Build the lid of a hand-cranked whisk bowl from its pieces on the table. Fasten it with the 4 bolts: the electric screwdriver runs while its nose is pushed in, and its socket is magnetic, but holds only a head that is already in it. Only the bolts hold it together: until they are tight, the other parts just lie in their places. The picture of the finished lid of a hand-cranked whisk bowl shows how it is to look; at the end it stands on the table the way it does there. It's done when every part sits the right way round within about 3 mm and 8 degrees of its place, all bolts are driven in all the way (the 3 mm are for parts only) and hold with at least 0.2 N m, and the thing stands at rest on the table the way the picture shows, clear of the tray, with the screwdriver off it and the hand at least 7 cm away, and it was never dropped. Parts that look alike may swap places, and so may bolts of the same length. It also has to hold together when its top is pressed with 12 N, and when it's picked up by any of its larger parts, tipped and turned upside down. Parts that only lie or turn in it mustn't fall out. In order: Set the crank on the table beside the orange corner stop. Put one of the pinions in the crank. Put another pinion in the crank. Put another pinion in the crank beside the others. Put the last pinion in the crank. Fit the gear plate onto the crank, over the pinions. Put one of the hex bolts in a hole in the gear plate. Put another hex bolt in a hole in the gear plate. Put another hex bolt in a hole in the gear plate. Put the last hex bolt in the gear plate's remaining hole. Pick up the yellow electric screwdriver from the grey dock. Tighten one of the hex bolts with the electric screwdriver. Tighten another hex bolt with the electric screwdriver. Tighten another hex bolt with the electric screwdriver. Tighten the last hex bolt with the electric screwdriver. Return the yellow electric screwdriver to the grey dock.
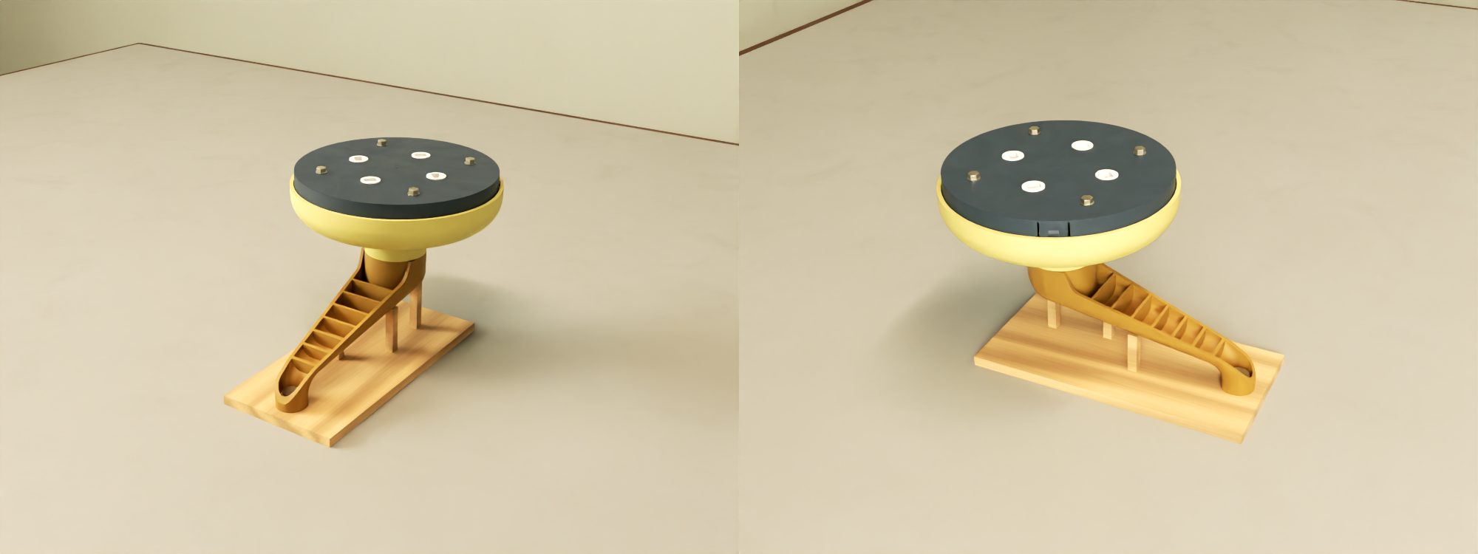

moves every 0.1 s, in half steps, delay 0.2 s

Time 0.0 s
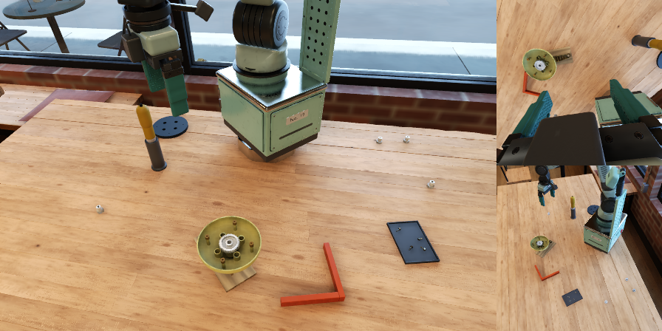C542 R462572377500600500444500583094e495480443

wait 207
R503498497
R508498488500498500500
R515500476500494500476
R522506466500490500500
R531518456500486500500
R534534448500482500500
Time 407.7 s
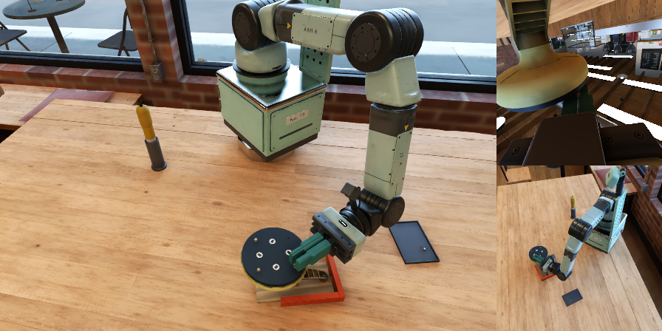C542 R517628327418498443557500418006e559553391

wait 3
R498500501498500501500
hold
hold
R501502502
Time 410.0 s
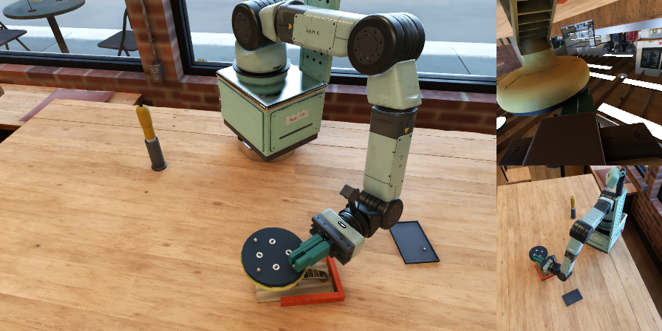C542 R517629327418497443557499418006e559555391

hold
hold
hold
hold
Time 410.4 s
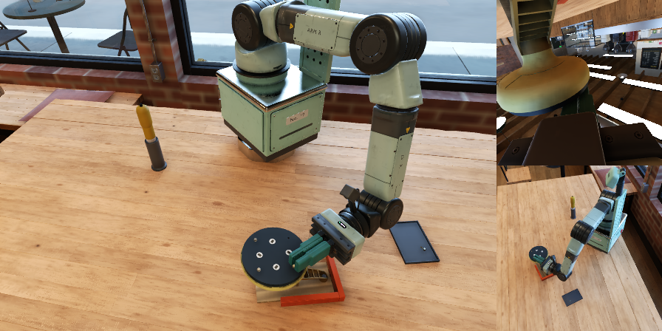C542 R517629327418497443557499418006e561556392

R500500500500500500507
hold
hold
hold
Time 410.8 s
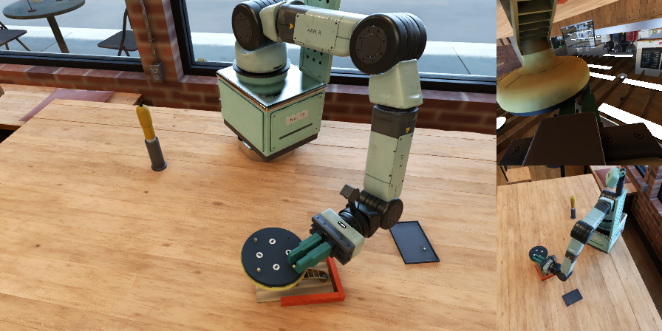C542 R517629327418497443557499418012e561556392

hold
hold
hold
hold
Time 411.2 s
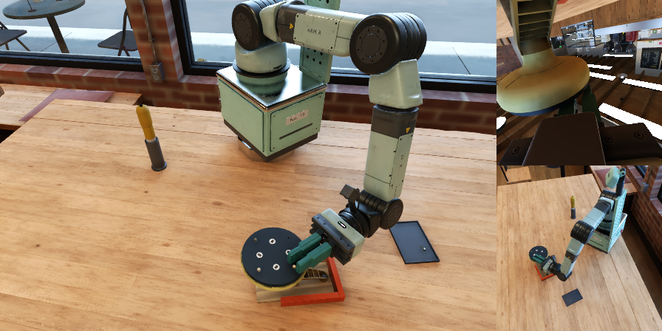C542 R517629327418497443557499418013e561556392

hold
hold
hold
hold
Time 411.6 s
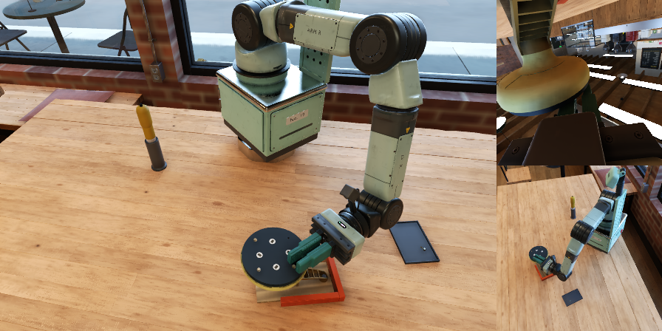C542 R517629327418497443557499418013e561556392

hold
hold
hold
hold
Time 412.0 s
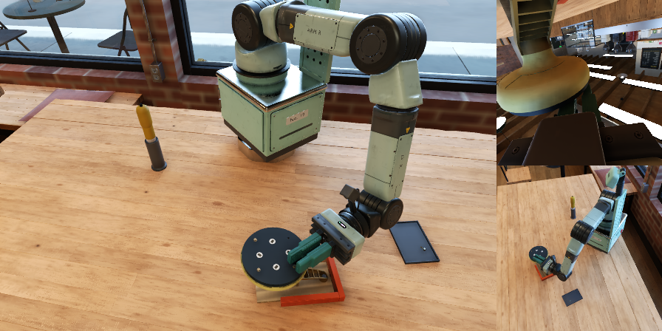C542 R517629327418497443557499418013e561556392

hold
hold
hold
hold
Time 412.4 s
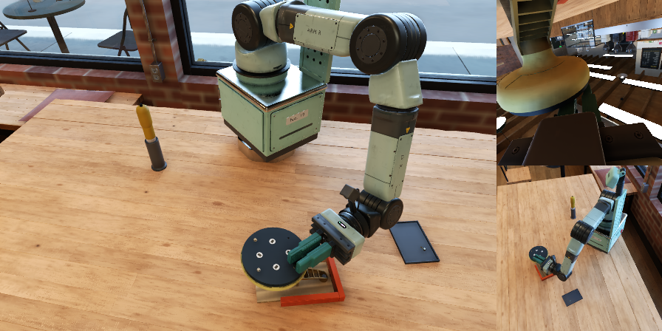C542 R517629327418497443557499418013e561556392

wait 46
R501494502
R503490503
R509484505501498497500
R513482505504496494513
R519480507508496488500
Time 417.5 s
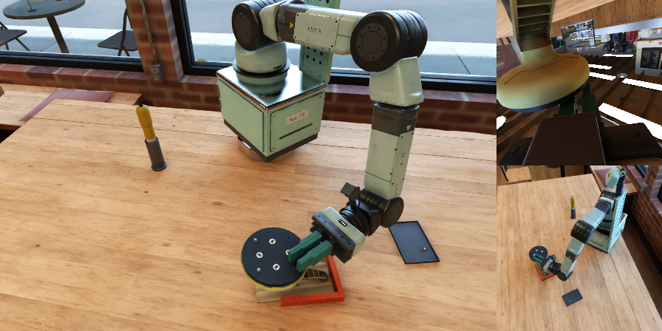C542 R517628328418498443557499418013e561555393

R521480508512494484500
R522484505519490478500
R523492503522488475500
R523496503523488472500
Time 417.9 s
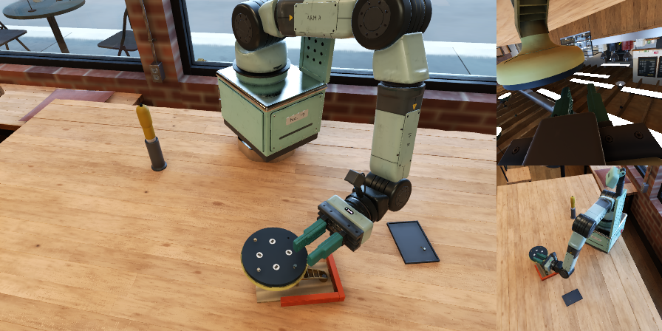C542 R520624329420507441559499420026e560545395

R525498502524488471500
R525498502524488471500
R522498501525488473500
R523500503527488473500
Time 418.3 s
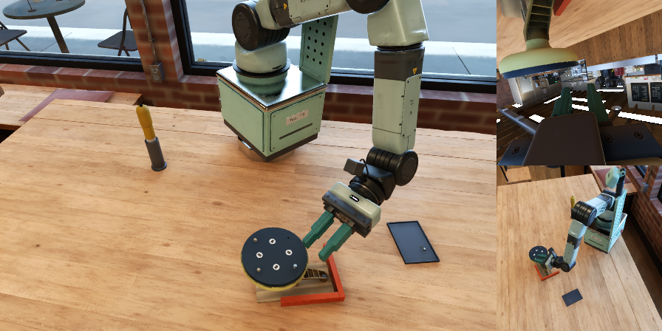C542 R526623330430534437567499426026e554530397

R522500501528488474500
R525500502530486474500
R525500502530486474500
R525500502528488474500
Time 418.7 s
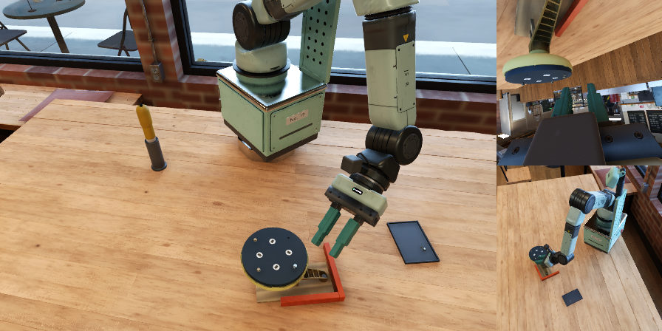C542 R531623330444558440573500432026e545519399

R527500501529488476500
R530504504528486479500
R536508506527482481500
R546512510524476485500
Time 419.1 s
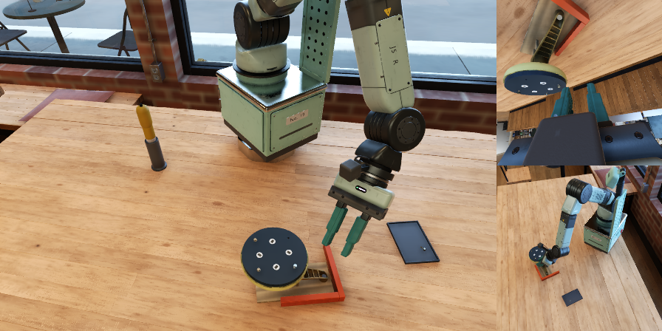C542 R536623330461577450579500439026e535511399

R554514513520472487500
R562520516517470490500
R570526519516466493500
R575528521514464496500
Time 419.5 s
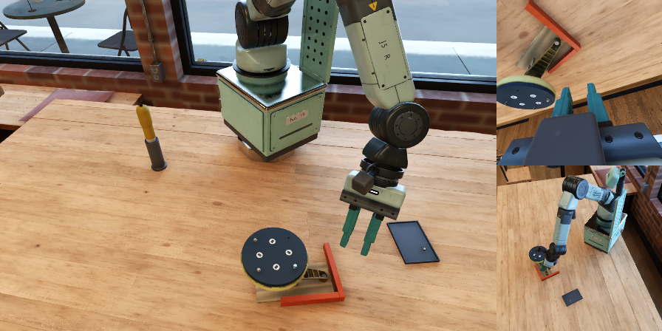C542 R544625332476587457587500451026e528510397

R578530522512462497500
R579530524509462496500
R575532526507462497500
R577534529506460499500
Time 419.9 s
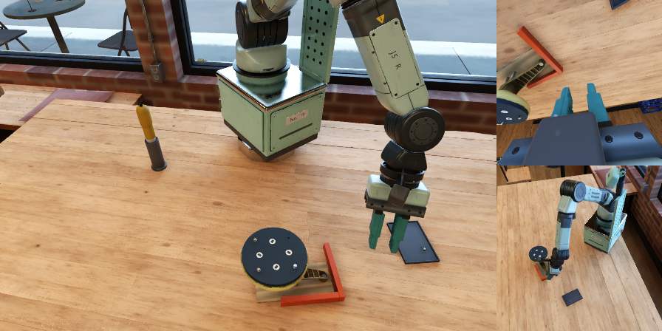C542 R561632337491592463597501478026e528514394

R577536531503460501500
R576542534500460500500
R573542531499460498500
R569544531497462499500
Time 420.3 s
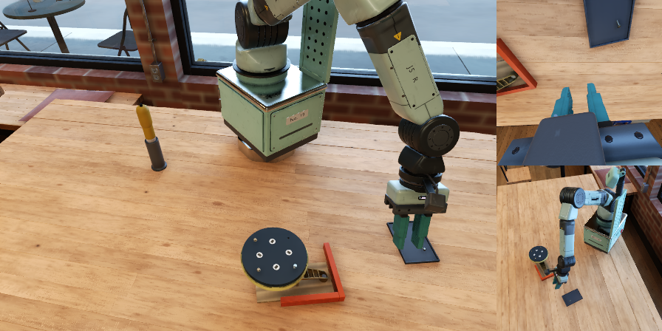C542 R577639343501594465600501506026e532520391

R566544530497462499500
R556544527497468499500
R548544524499472498500
R537538519499480498500
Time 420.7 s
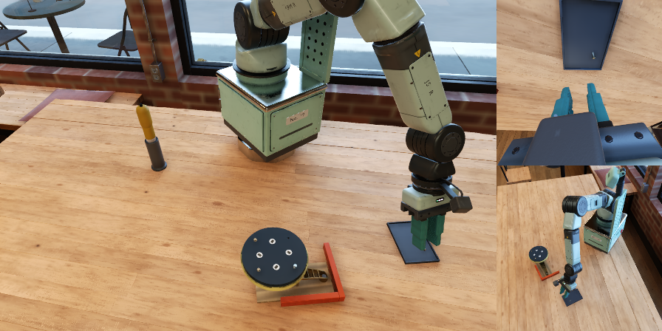C542 R591648349511593465594501533026e541527391

R523530512499486498500
R511522506
R503514501
R500508500
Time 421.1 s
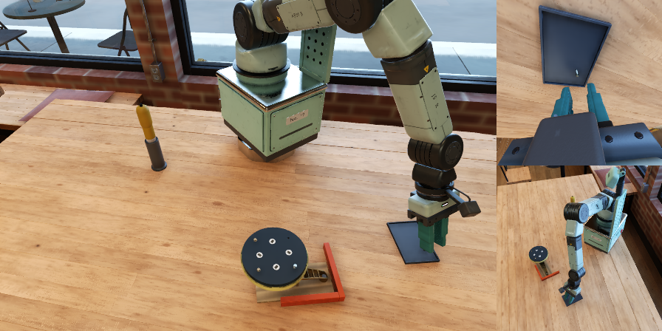C542 R598655352517593467589500545026e546533390

hold
hold
hold
hold
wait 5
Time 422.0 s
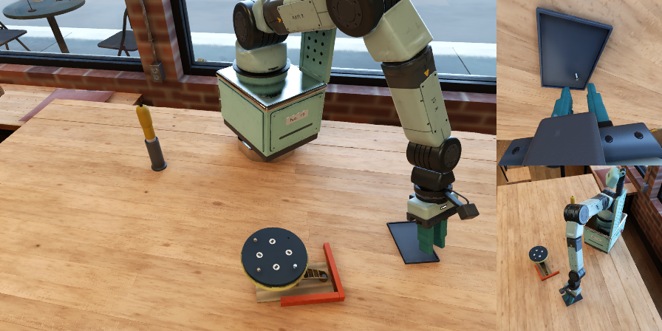C542 R598657352517593467589500545026e547535390

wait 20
R500500500500498500488
R500502500
R498506501500500500500
R497512499
R497516499
R497514499
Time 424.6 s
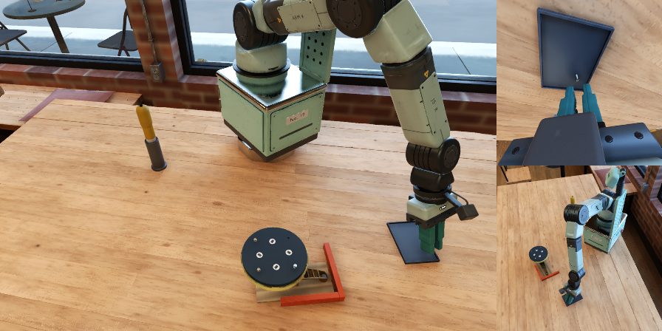C542 R598658352517593467589500545014e547535390

R500510500
hold
R500502500
hold
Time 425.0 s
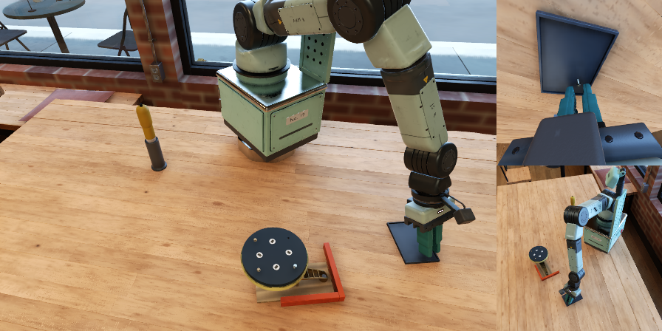C542 R598660352517593467589500545014e548537389

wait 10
R499500503
hold
hold
R500502500
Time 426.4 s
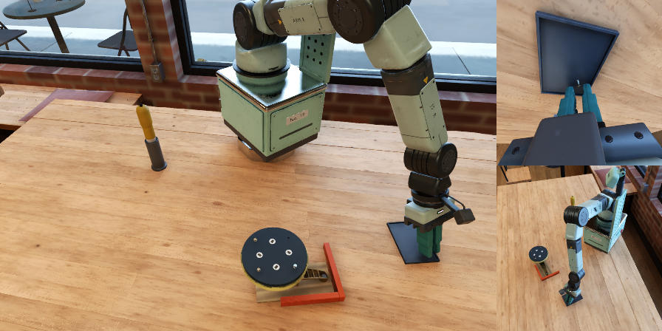C542 R598660352517593467589500545014e548537389

hold
R500504500
hold
R500502500
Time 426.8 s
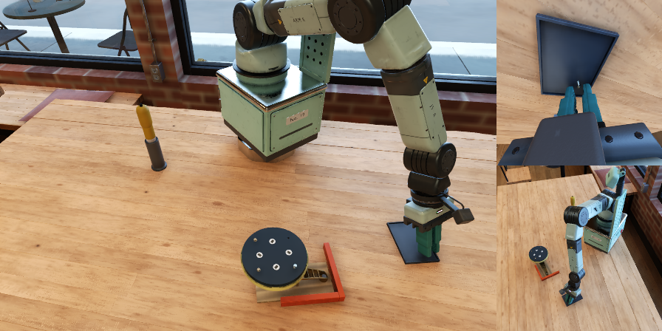C542 R598661352517593467589500545014e548537389

R500502500
hold
R500502500
R500502500
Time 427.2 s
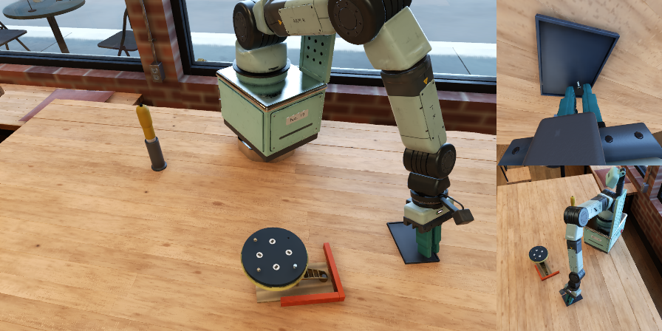C542 R598661352517593467589500545014e548538389

R500504500
hold
R500500500
hold
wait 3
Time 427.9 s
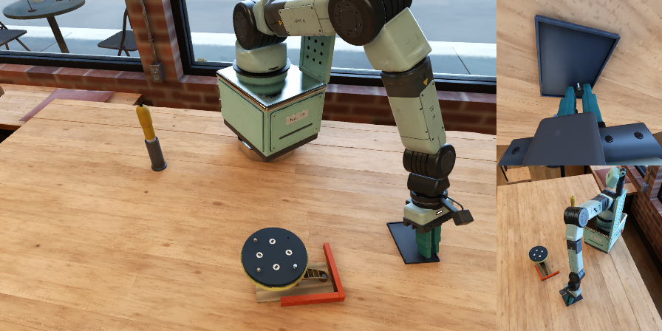C542 R598661352517593467589500545014e548538389

hold
hold
hold
hold
hold
hold
hold
hold
R500500500500500500492
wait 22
R500496500
R500490500
R497482499499502498500
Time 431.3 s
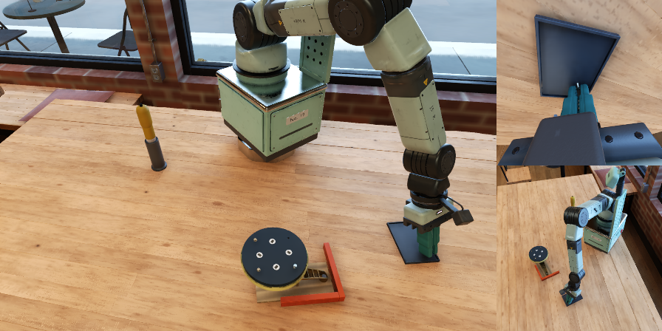C542 R598661352517593467589500545006e548538389

R494474496497504499500
R487466495495508498500
R477460493489514496500
R465460491485522496500
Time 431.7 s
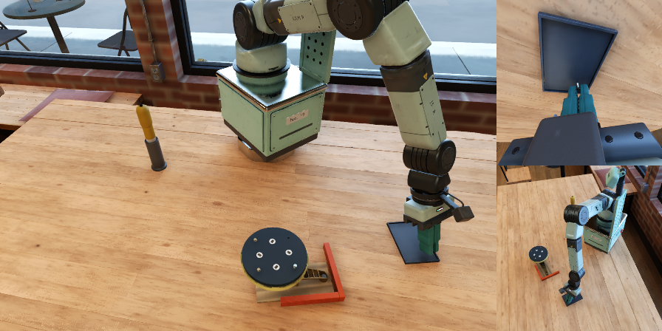C542 R597658352517592466590500544006e547535390

R458456488482528495500
R452458486480530494500
R449460484478532495500
R452462486478532495500
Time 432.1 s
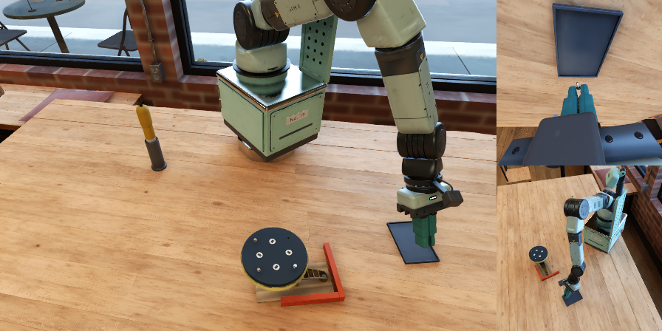C542 R591650350514588455595501531006e543528392

R450462487477532497500
R448462486476532500500
R447462489477532502500
R446464491477534502500
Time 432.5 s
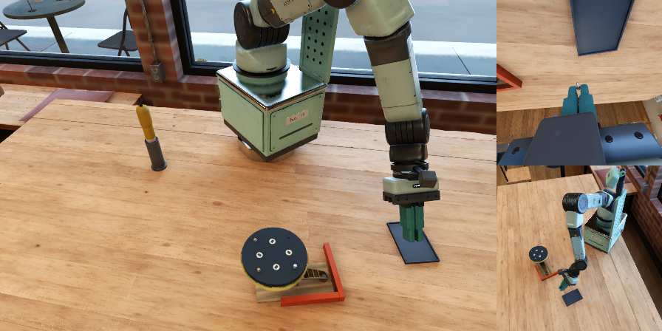C542 R580641347505579439600500509006e539523392

R446466491477534504500
R444470492476532506500
R444470492476532506500
R442468493477534508500
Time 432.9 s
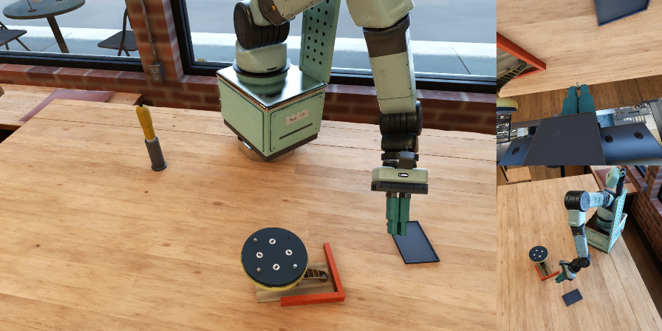C542 R569634346489568427599501485006e540521395

R445466494477534508500
R445468494478532510500
R446470496479532512500
R446474496480534513500
